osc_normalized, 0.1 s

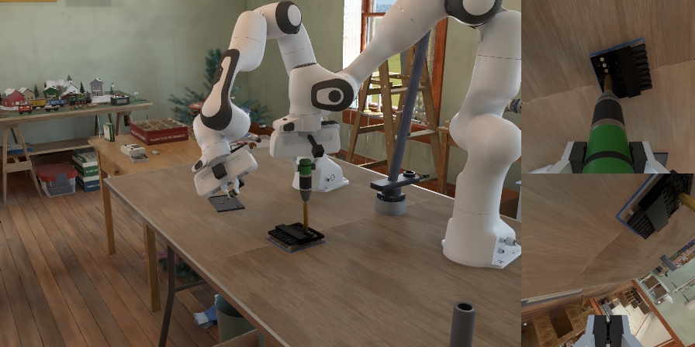R 522 -131 130, 5 75 -66, -68 51 53, 3. L 365 17 221, -1 2 -100, 96 -27 -1, 35. Camera 1202 1146 635, -50 -82 -30, -85 52 -2

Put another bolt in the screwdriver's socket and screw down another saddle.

[0.044, 0.097, 0.042, 0.083, -0.197, 0.130, 1.00, 0.000, 0.000, 0.000, 0.000, 0.000, 0.000, 1.00]
